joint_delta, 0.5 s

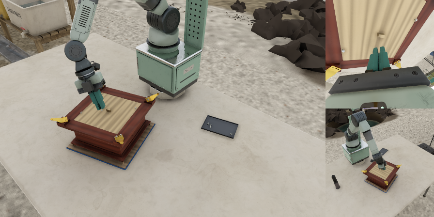R joints 5 38 7 109 31 38 -69, 456 61 949, -2 39 -92, -70 65 29, 6. Camera 862 762 1583, -56 -52 -64, -68 73 0

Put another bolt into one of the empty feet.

R554527496453537349467494
